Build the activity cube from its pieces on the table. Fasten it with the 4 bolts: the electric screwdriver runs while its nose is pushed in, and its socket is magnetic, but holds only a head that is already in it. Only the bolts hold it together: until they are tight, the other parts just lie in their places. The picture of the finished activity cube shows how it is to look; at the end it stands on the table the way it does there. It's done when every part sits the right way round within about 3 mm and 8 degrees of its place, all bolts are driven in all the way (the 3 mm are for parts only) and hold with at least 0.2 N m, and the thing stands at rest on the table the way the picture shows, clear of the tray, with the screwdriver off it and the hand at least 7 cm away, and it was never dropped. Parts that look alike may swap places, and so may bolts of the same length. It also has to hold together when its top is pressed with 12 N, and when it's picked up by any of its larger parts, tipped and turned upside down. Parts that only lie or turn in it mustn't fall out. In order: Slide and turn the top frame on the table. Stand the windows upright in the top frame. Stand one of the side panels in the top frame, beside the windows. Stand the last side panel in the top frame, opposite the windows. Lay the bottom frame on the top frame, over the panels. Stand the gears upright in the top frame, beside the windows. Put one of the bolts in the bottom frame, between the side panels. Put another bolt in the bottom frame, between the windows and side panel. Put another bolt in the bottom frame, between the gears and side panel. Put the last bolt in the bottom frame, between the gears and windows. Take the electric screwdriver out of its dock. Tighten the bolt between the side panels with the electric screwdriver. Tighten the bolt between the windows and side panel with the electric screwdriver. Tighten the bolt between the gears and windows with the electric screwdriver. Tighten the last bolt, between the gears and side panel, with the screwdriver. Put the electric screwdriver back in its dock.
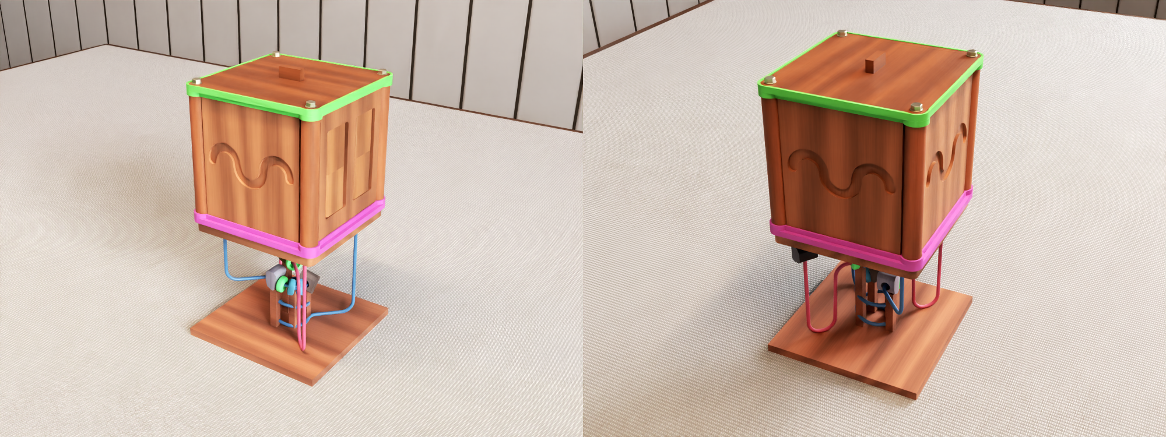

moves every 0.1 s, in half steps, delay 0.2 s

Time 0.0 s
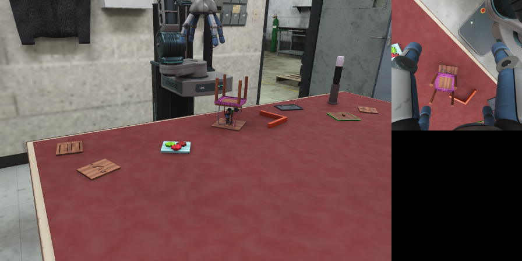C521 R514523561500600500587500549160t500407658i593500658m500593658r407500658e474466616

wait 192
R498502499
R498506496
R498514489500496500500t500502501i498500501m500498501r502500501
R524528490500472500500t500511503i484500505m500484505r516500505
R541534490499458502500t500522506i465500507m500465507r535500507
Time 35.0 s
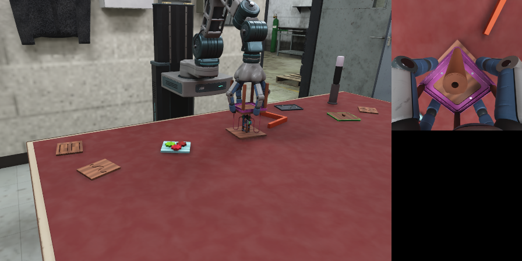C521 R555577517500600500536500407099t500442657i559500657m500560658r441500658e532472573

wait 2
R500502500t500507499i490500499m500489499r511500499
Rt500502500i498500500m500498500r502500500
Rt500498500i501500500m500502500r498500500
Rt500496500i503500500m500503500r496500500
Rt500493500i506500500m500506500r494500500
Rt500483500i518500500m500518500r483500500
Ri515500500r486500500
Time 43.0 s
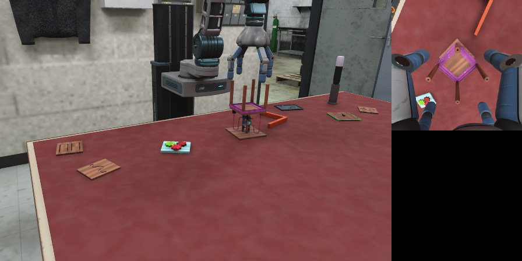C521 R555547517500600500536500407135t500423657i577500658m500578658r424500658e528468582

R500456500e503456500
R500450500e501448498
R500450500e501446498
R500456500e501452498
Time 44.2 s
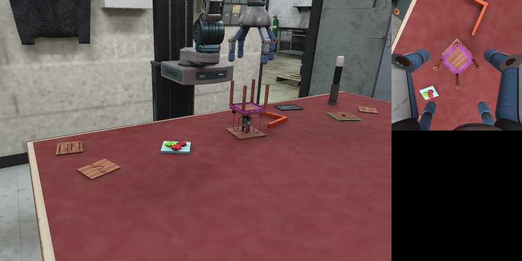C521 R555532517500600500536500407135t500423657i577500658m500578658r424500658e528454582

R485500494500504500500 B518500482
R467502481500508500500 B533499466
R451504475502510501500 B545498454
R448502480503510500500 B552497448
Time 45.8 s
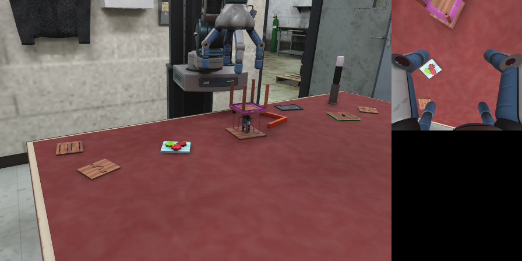C521 R533532472499600500510500401135t500423657i577500658m500578658r424500658e524454542

hold
hold
hold
Rt500499501i503500500m500501500r496500499
Rt500494501i517500497m500505500r483500497
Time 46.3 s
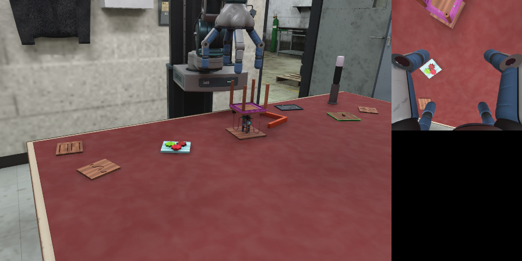C521 R533532472500600500510500401135t500423657i577500658m500578658r424500658e524454542

Rt500489500i530500491m500511500r469500491
Rt500488500i539500483m500514500r460500483
Rt500490499r471500486
hold
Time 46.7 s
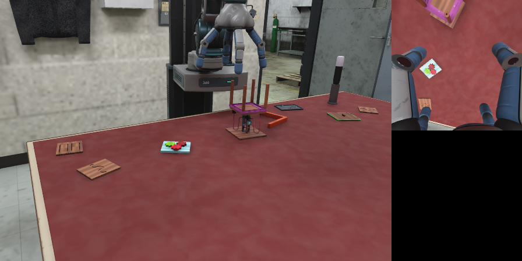C521 R532532472500600500510500401152t500414658i599500653m500585658r401500653e524454542

Ri506500495r492500494
Ri505500496
hold
hold
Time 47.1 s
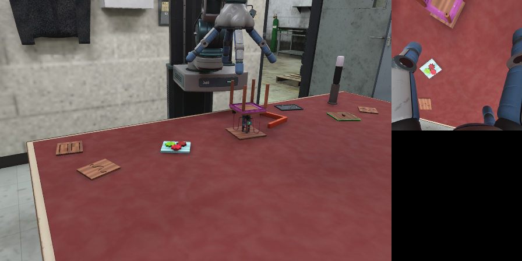C521 R532532472500600500510500401160t500407657i621500640m500593658r378500640e524454542

R490498500
R476498500t500505500m500496499
R453498501t500513500m500488499
R433500502t500512500
R416504502t500512500m500489500
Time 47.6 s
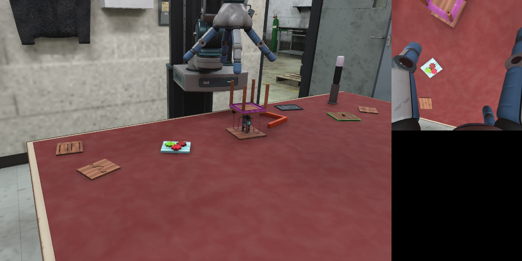C521 R530532472499600500510500401160t500408657i624500638m500592658r376500638e523454542

R408510502t500512500m500488500
R407512503t500512500m500487500
R407514503t500512500m500488500
R404518504500502500500t500512500m500488500
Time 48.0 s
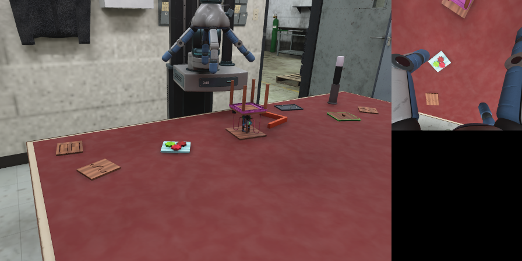C521 R513533472500600500510500401133t500425658i624500638m500577657r376500638e516453543

R403524503500506500500t500512500m500488500
R404526501499510502500t500512500m500488500
R407526500499516502500t500512500m500488500
R407526500500524500500t500506500m500488500
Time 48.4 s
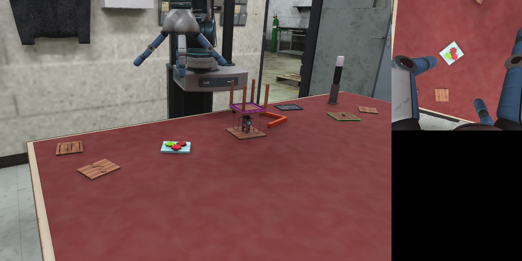C521 R496536473500600500509500400106t500439658i624500638m500564657r376500638e507454541

R405528499500530500500t500505500m500495500
R403528498499534502500t500504500m500495500
R403530498499536502500t500503499m500496499
R406532498499536502500t500510498i497500503m500483497r502500502
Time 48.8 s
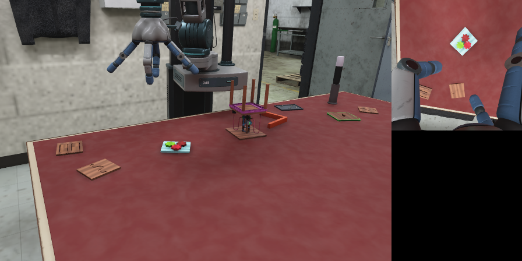C521 R473543474500600500492500400079t500451658i624500638m500550658r376500638e497456537

R408536499500536500500t500517495i494500506m500473492r506500505
R411536501500536500500t500498501i500500499m500502501r500500499
R411538501499536502500r498500498
R414540501499538502500
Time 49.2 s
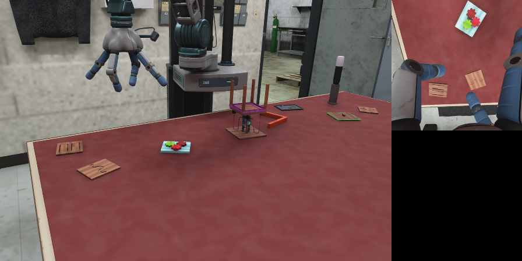C521 R452550473500600501466501406052t500463655i622500640m500534655r378500640e486461532

R413544502499538502500
R416548502499540502500
R417552503499542502500
R423556502499544502500
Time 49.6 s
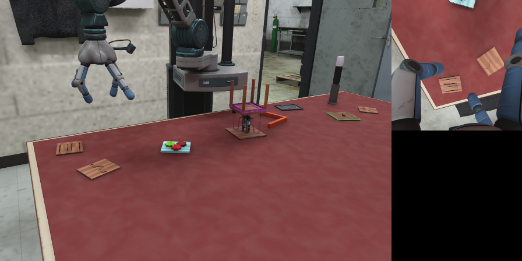C521 R436557474500600501444501417070t500455658i624500638m500544657r376500638e474468527

R427558500499546502500
R432558499499544502500
R441556500499542502500
R458546500497534500500
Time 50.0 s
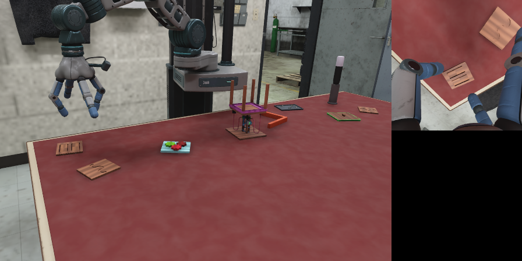C521 R416570475500600501418500443072t500455658i624500638m500545658r376500638e462480524

R475530497497522500500
R488514499499510502500
hold
R500500500
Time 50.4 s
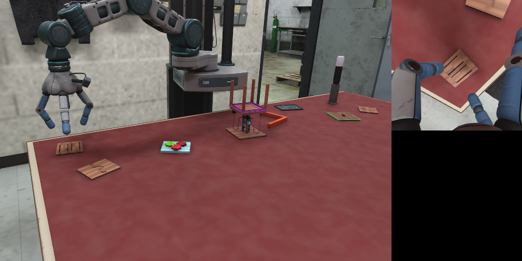C521 R407580475500600500406500465072t500455658i624500638m500545658r376500638e454490522

hold
hold
hold
hold
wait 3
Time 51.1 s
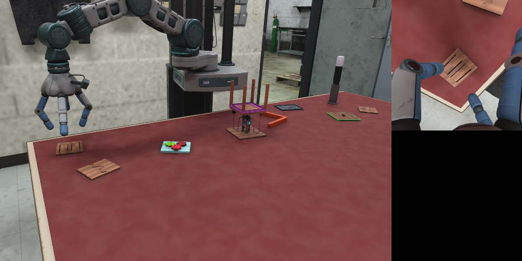C521 R406581475500600500406500466072t500455658i624500638m500545658r376500638e454490522

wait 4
R500504500
R500512500
R500524500
R499534502
R499544502
R499550502
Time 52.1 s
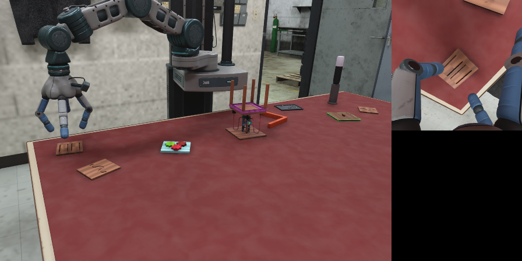C521 R406584475500600500406500466072t500455658i624500638m500545658r376500638e454492522

R499546502
R499538502
R500528500
R500520500
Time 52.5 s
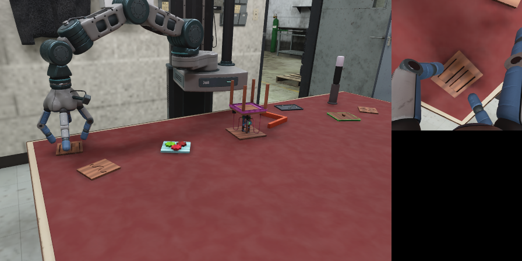C521 R406593475500600500406500466072t500455658i624500638m500545658r376500638e452497521

R500512500
R502508501
hold
R500502500
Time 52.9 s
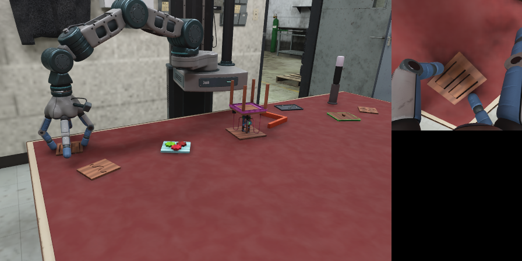C521 R406598475500600500406500466072t500455658i624500638m500545658r376500638e451500520

hold
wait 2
Rm500488500
Rt500503499i499500500m500495499r501500501
Rt500506499i497500503m500492498r506500505
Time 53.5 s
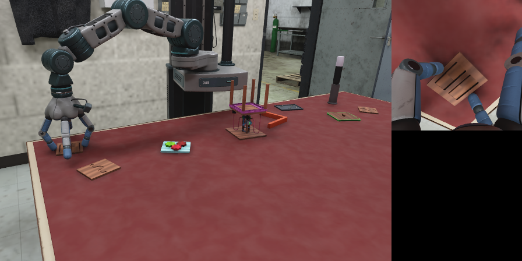C521 R406599475500600500406500466072t500454658i624500638m500546658r376500638e451500520

Ri493500506r507500506
Rt500507499m500493498r507500505
Rt500506499i493500505m500493499r507500505
Rt500506499i493500505m500493499r507500505
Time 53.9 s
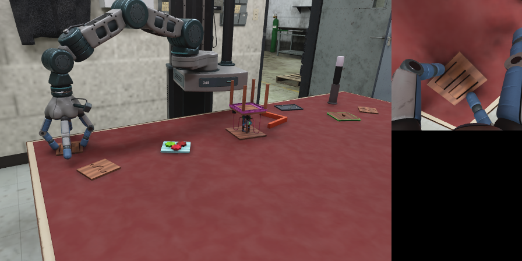C521 R406598475499600500406499466062t500458657i620500642m500539656r381500643e451500520

Rt500505499i493500505r507500505
Ri493500505r507500505
Ri493500505r507500504
Ri493500504r507500504
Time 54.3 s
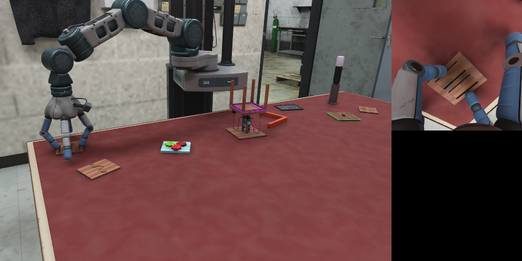C521 R406598475500600500406500466056t500462656i612500648m500537656r390500648e451500520

Ri493500504r508500504
hold
Ri495500503r506500503
Ri496500502
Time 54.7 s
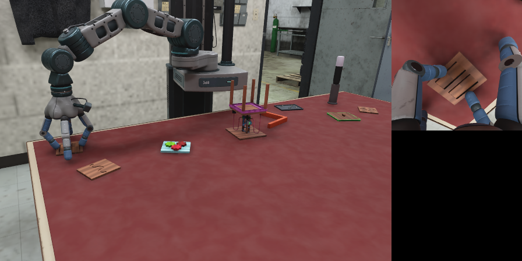C521 R406598475499600500406500466056t500462656i604500653m500537656r397500653e451500520

R502504501
R503504507500498500500
R505502518500496500500i499500500
R507502532500496500500i498500500
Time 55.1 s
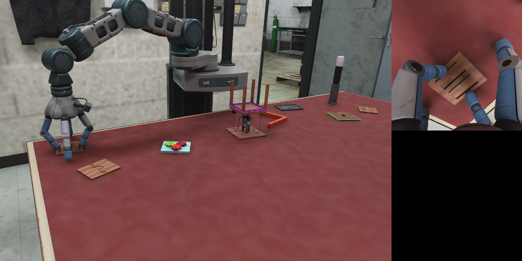C521 R406598475499600500406499466056t500462656i599500655m500537656r402500655e451500520

R509502550501494498500
R512500560501492498500
R513500565500492500500
R514502566500494500500
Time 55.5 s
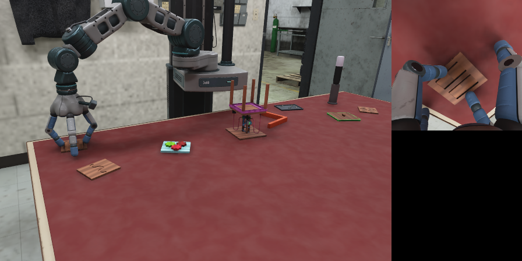C521 R407598481499600500407499463056t500463656i597500656m500537657r403500656e452494523

R513502568501494498500
R514502571503494500500
R514502571503494500500
R515502569501494498500
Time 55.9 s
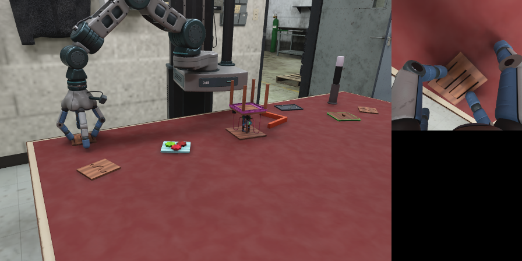C521 R410598495499600499410499457056t500463656i597500656m500538657r403500656e453485529

R513502565501494498500
R510502559503494500500
R509502543503494500500
R505502528501496498500
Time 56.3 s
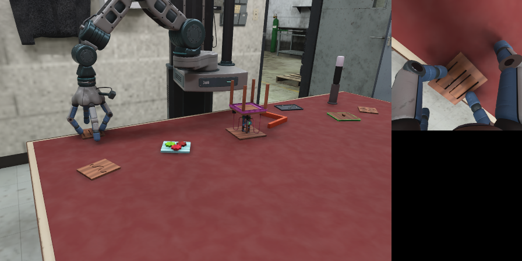C521 R413598509499600499412499453056t500463656i597500656m500538657r403500656e453478535

R502502514
hold
hold
hold
